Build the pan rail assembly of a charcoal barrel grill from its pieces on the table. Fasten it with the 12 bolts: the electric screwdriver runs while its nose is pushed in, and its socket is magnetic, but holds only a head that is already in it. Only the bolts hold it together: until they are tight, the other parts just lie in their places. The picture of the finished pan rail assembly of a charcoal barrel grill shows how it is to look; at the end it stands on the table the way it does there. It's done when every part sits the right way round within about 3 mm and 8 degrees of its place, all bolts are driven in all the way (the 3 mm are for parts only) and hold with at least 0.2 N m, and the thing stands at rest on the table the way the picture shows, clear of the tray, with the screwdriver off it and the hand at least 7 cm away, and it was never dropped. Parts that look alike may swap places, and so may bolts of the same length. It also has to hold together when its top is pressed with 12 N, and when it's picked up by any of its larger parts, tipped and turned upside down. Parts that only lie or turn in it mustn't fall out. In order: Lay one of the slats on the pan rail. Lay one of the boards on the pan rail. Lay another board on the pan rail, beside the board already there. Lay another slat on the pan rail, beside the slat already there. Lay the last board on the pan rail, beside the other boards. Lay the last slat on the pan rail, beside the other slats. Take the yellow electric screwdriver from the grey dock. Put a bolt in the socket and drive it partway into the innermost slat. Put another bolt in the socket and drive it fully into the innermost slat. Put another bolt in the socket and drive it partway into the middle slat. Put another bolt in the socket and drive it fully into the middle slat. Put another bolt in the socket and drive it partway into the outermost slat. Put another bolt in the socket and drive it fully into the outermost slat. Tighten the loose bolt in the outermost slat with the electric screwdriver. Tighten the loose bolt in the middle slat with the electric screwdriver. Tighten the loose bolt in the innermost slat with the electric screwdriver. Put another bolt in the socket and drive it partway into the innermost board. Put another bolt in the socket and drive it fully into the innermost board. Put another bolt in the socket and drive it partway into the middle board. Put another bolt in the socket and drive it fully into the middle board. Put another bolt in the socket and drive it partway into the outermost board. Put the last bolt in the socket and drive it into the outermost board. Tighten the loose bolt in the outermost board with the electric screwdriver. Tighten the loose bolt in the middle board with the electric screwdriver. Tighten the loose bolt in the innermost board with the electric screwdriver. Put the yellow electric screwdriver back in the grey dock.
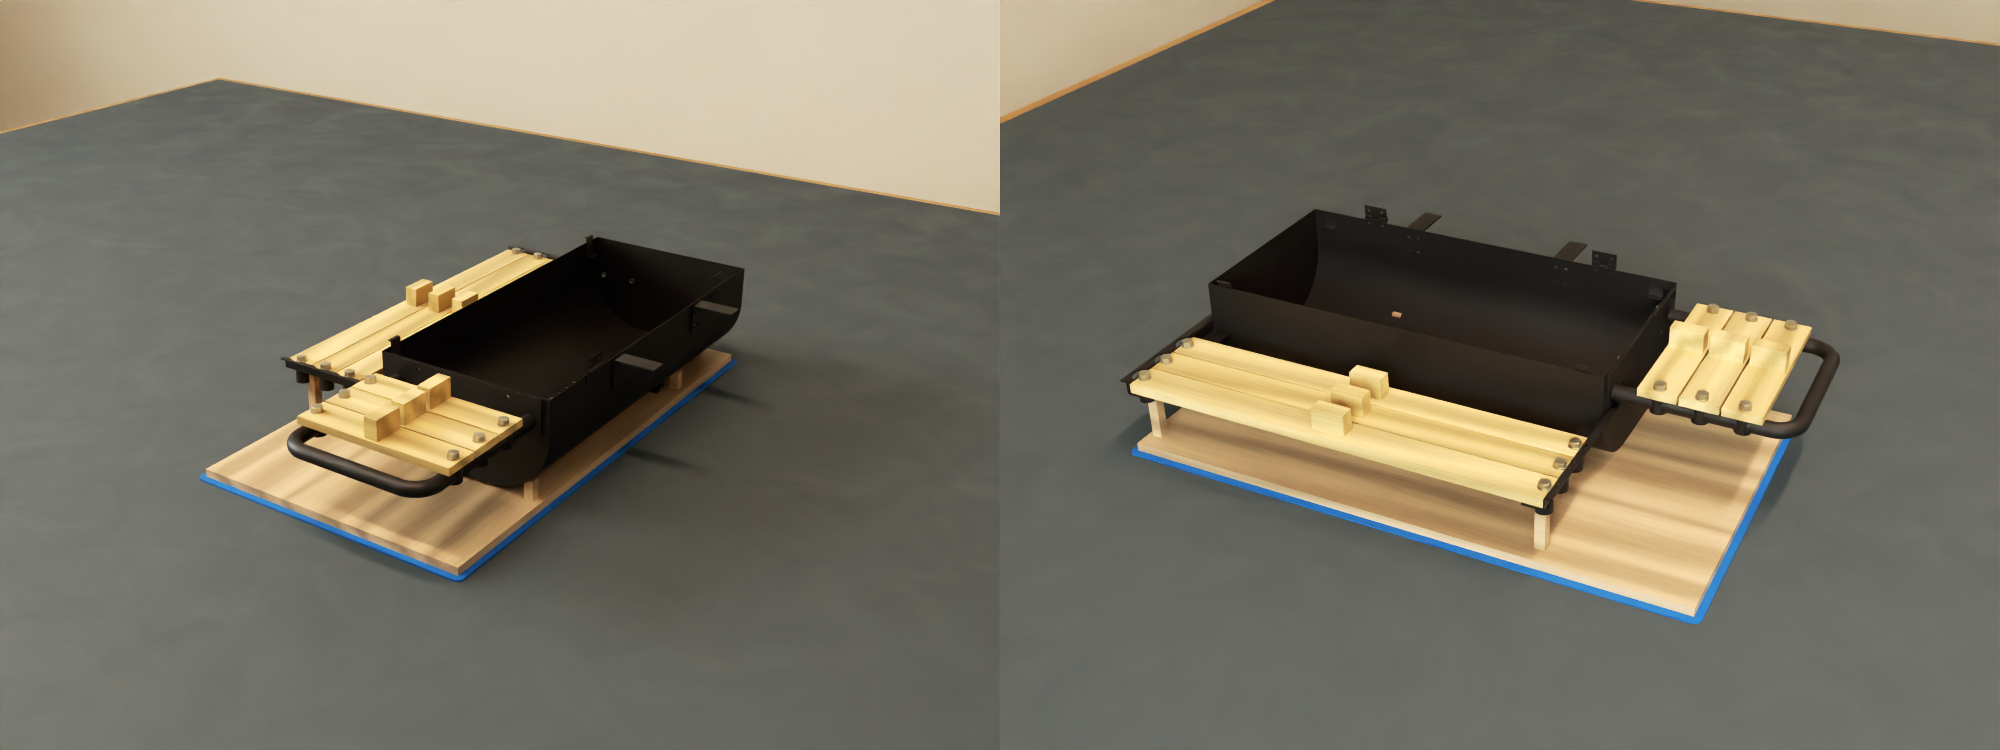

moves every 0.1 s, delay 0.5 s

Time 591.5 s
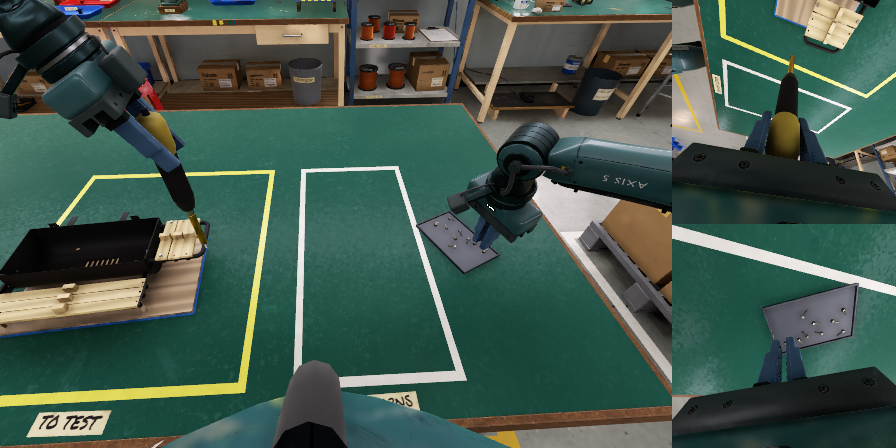C545 R572617355511598515451492587008e617546293 L447562341543590511475500597035e386545281

R499507499 L499509500
R500503499
hold
hold
hold
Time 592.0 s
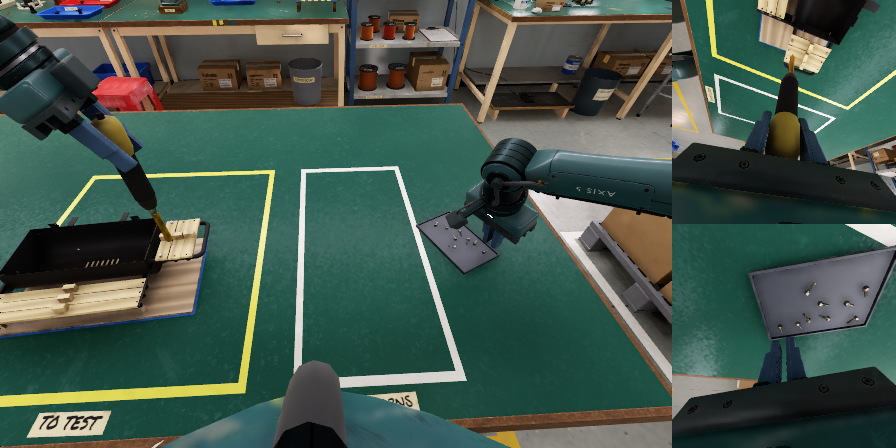C545 R579623360527595519445499584008e613547297 L431566345543590512473500596035e383546276

hold
hold
L500499500
hold
hold
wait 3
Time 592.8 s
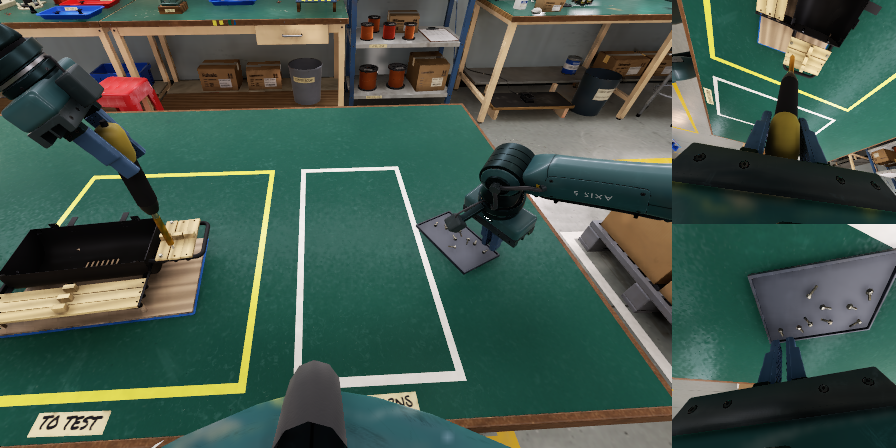C545 R578624359527595519445499584008e612548297 L431568345543590512473500596035e382547275

hold
hold
hold
hold
hold
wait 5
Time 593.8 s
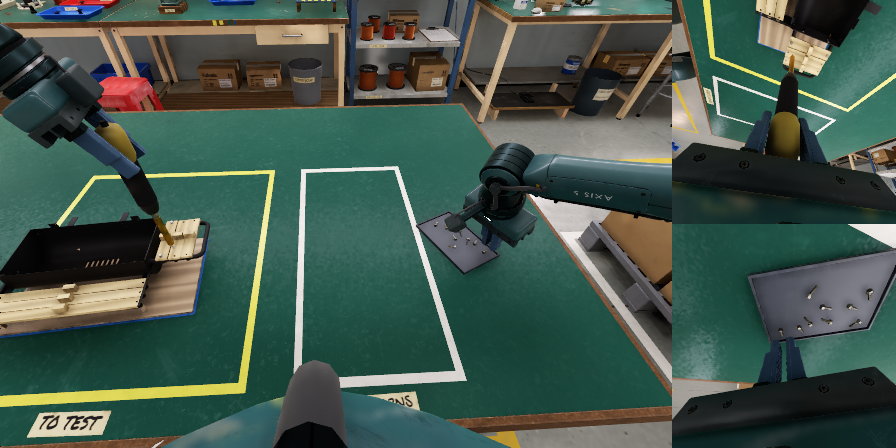C545 R578624359527595519445499584008e612548297 L431568345543590512473500596035e382547275

hold
hold
hold
hold
hold
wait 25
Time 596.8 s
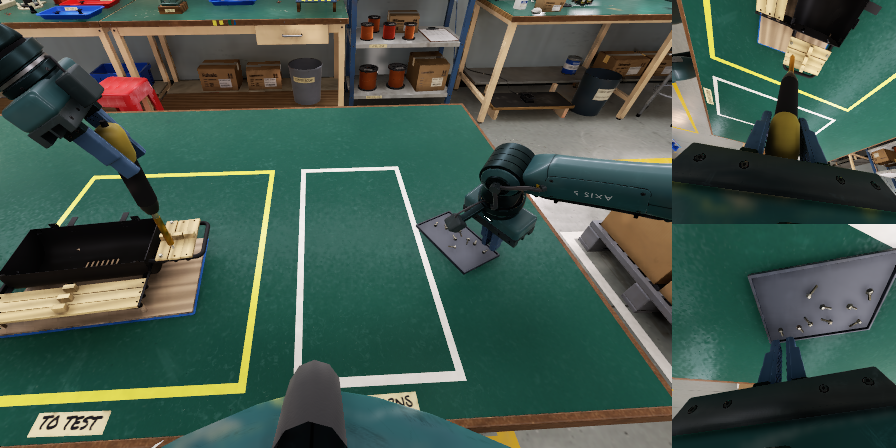C545 R578624359527595519445499584008e612548297 L431568345543590512473500596035e382547275

hold
hold
hold
hold
hold
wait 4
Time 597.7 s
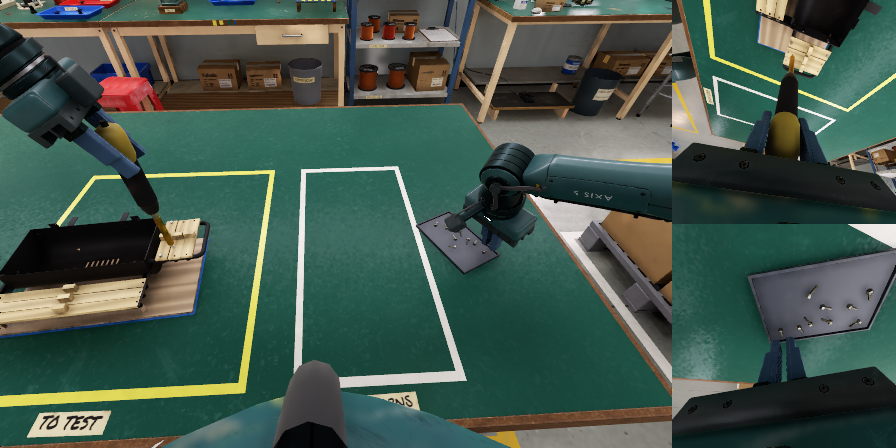C545 R578624359527595519445499584008e612548297 L431568345543590512473500596035e382547275

hold
hold
hold
hold
hold
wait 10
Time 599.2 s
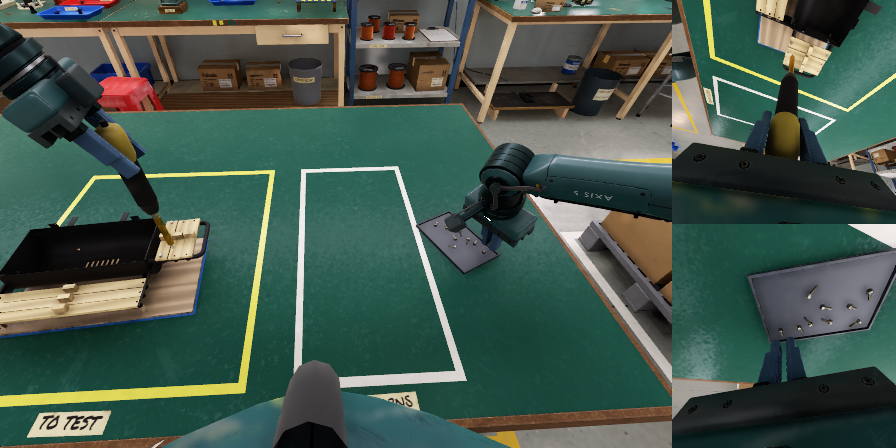C545 R578624359527595519445499584008e612548297 L431568345543590512473500596035e382547275

hold
hold
hold
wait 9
L500499498
L501500496
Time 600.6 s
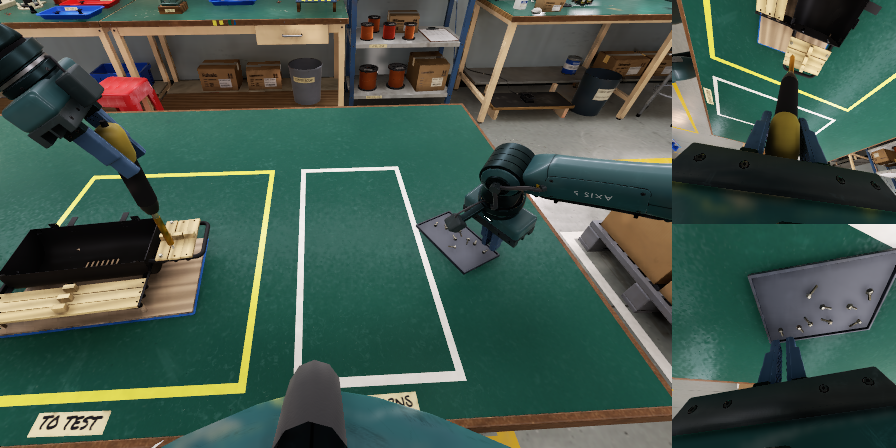C545 R578624359527595519445499584008e612548297 L431568345543590512473500596035e382547275

L501501494
L501501494
L501501495
L501502497
L500502498
L499502499
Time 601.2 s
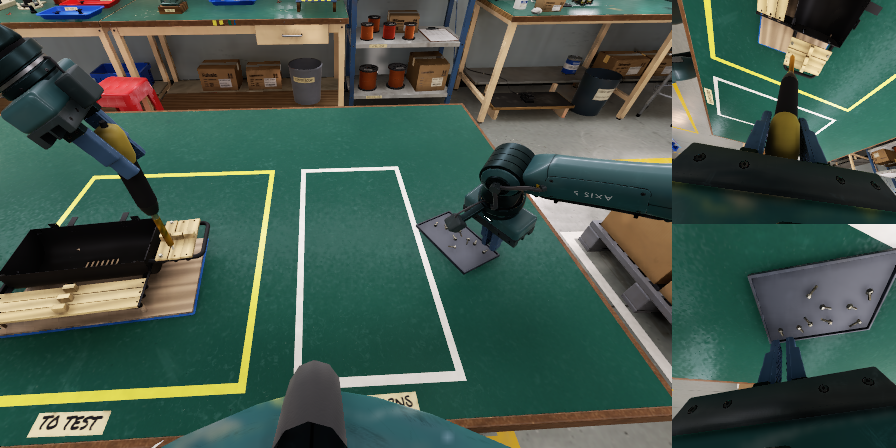C545 R578624359527595519445499584008e612548297 L432568345543590512473500596035e382547275

hold
L500501500
L500501499
L500501499
hold
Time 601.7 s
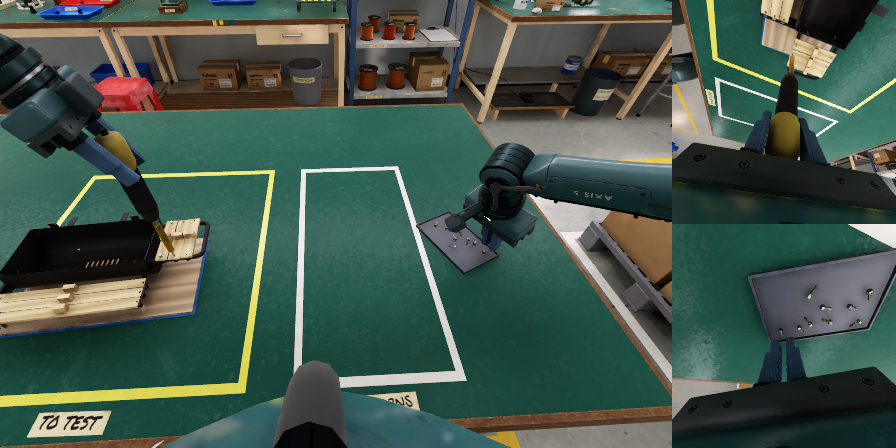C545 R578624359527595519445499584008e612548297 L432569343543590512473500596035e381547273

hold
L500500500
hold
L500501501
L500501501
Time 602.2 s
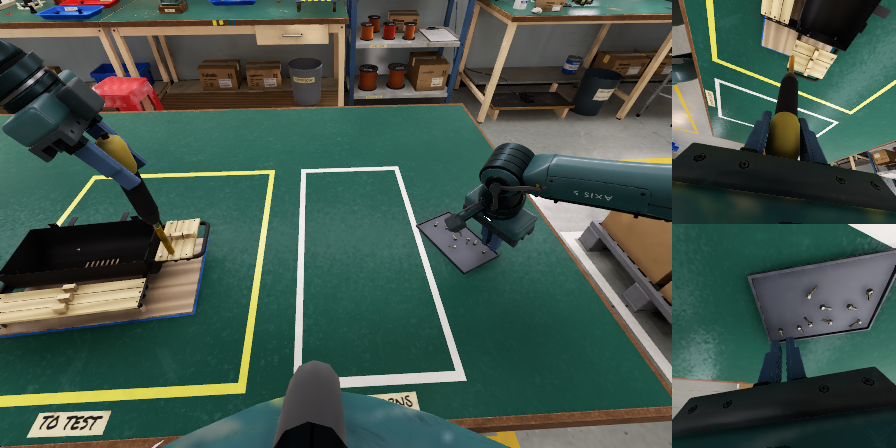C545 R578624359527595519445499584008e612548297 L432571342543590512473500596035e381548272

L500502500
L500502500
L500499500
hold
hold
hold
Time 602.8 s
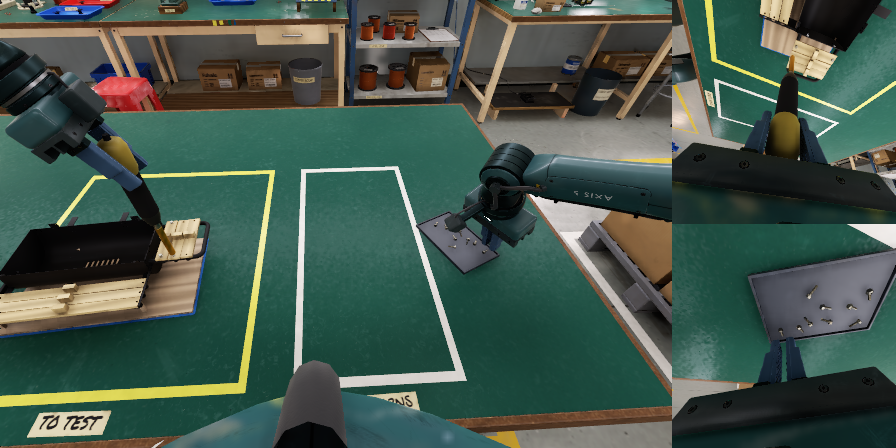C545 R578624359527595519445499584008e612548297 L432571343543590512473500596035e381548273

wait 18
L499500499
L498500499
L497500499
L497500499
L499500498
L501500499
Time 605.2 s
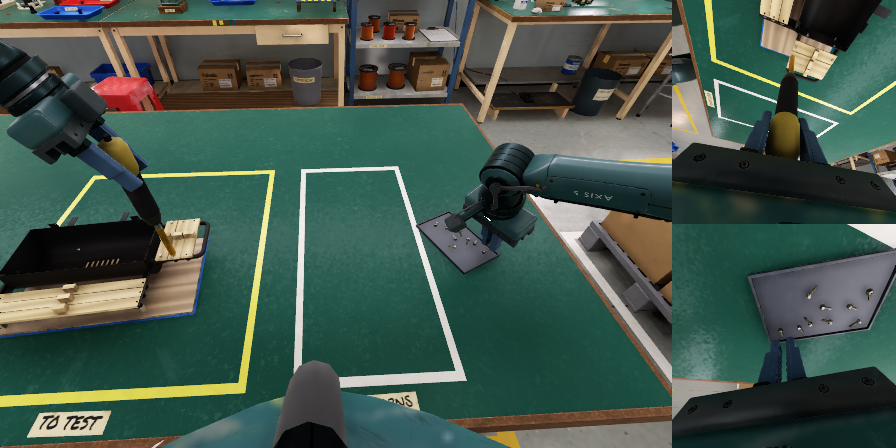C545 R578624359527595519445499584008e612548297 L432571343543590512473500596035e381548273

hold
L501500501499500501500
L502500501
L502500501
hold
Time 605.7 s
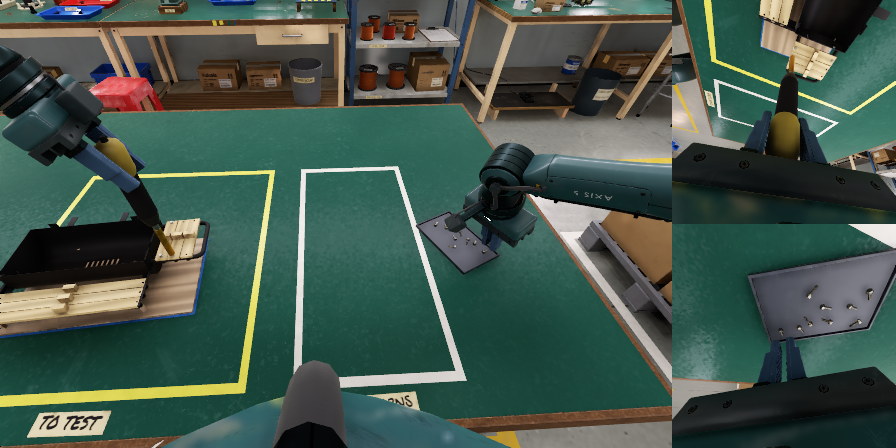C545 R578624359527595519445499584008e612548297 L431572342543589513473499596035e380548272

hold
hold
hold
hold
hold
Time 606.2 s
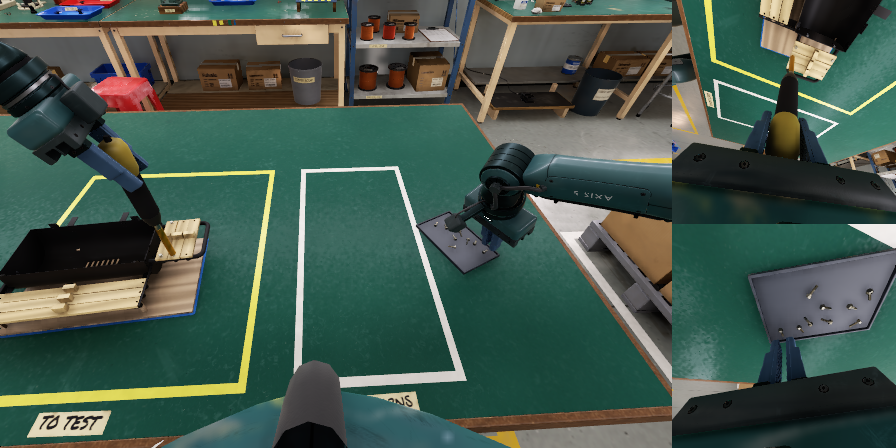C545 R578624359527595519445499584008e612548297 L432572343542590512473500596035e381548273

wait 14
L500503500
L500505500
hold
hold
hold
hold
hold
hold
L500501500
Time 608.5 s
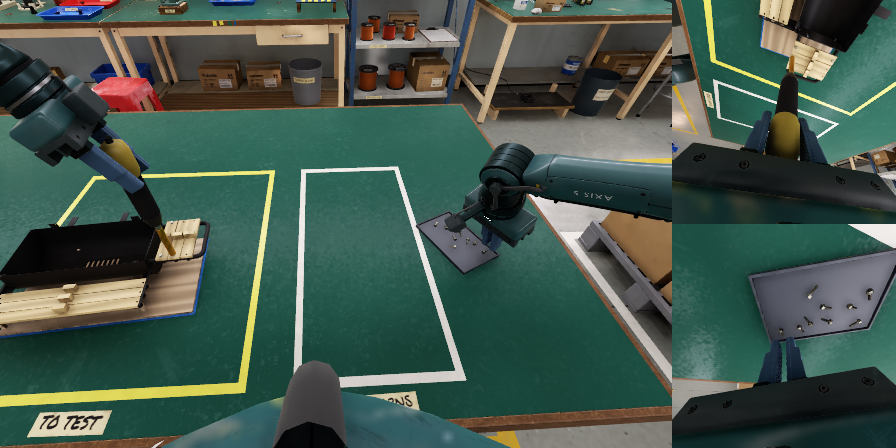C545 R578624360527595519445499584008e612548297 L432572343542590512473500596035e381549273

L500500500
L500500500
hold
hold
hold
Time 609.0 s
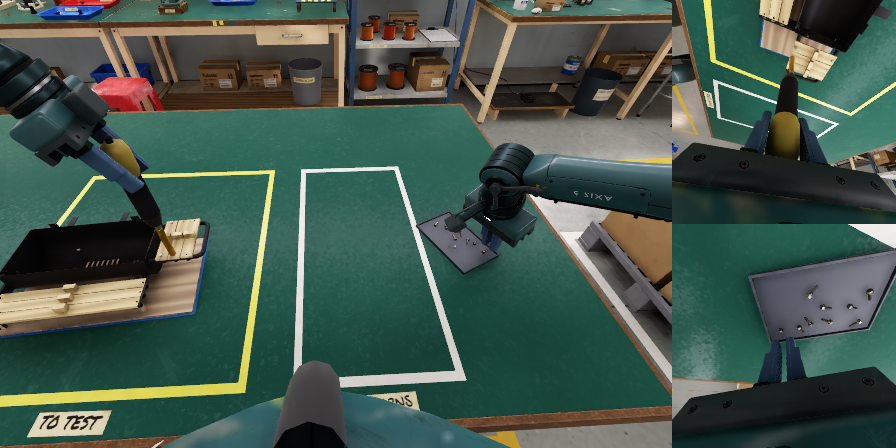C545 R578624360527595519445499584008e612548297 L432572343542590512473500596035e381549273

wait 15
L500502500
L499504501
L499504501
hold
L500503500
hold
hold
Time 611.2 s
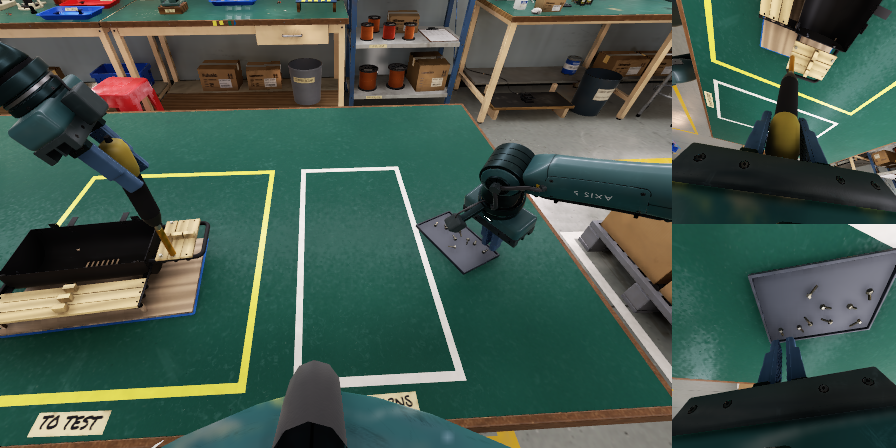C545 R578624360527595519445499584008e612548297 L432572343542590512473500596035e381549273

hold
hold
hold
hold
hold
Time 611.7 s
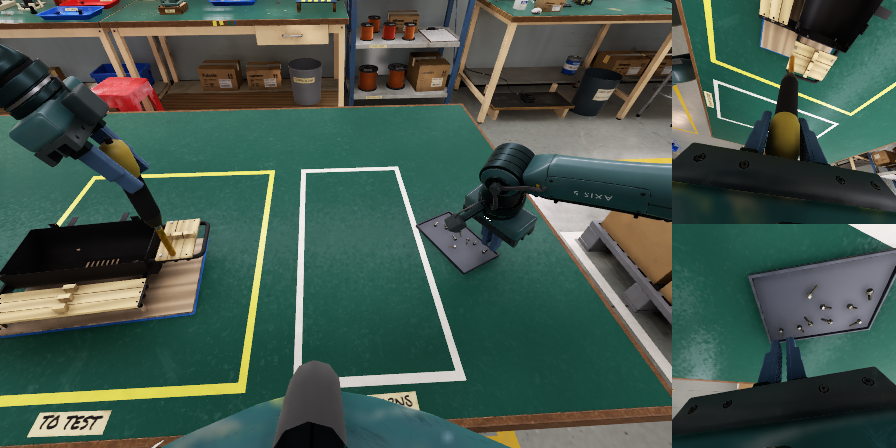C545 R578624360527595519445499584008e612548297 L432572343543590512473500596035e381549273

hold
hold
hold
hold
hold
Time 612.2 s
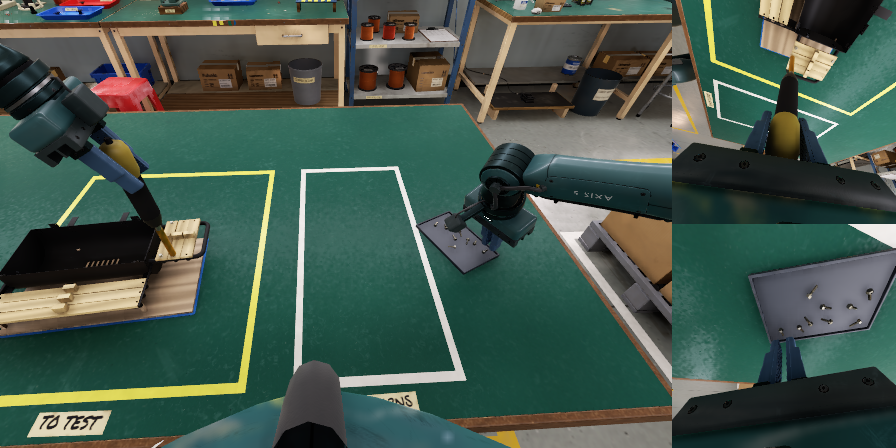C545 R578624360527595519445499584008e612548297 L432572343543590512473500596035e381549273

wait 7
R500501500500501500500
R501502500500505500500
R501504500500508500500
R500505501500510500500
R500505501500509500500
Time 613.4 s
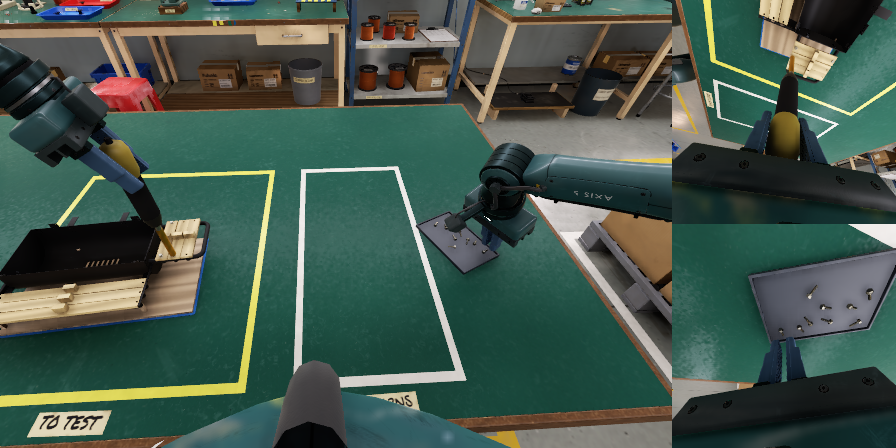C545 R578624360527595519445499584008e612548297 L432572343543590512473500596035e381549273

R500504501500506500500
R501504500500503500500
R500503500
R500503500
R500503500
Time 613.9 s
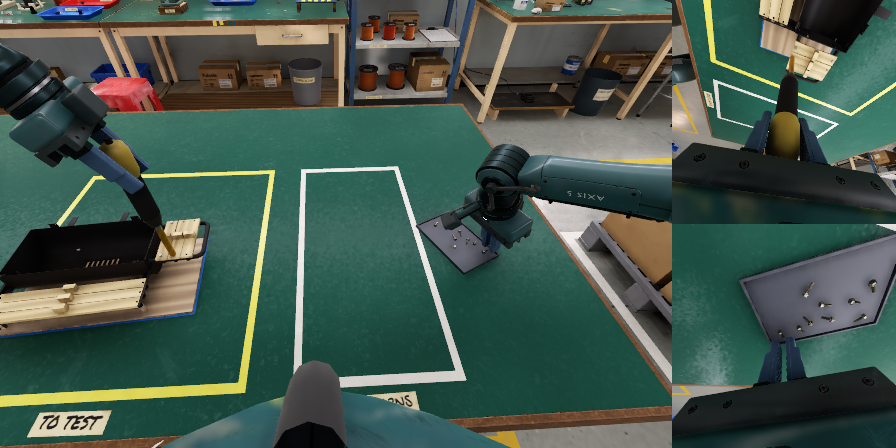C545 R579626360529595515455499589008e611549298 L432572343543590512473500596035e381549273

R500503500
R500503500
R500500500 L500499500
hold
hold
